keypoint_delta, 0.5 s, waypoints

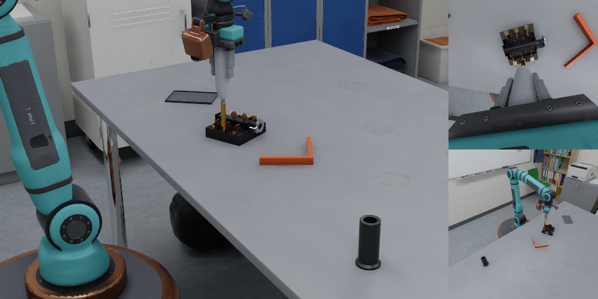R -24 572 1831, 0 100 0, 79 0 -62, 38. Base. Camera 764, -1 40 92, 100 3 0

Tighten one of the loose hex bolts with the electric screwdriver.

R500506500531499476471499523
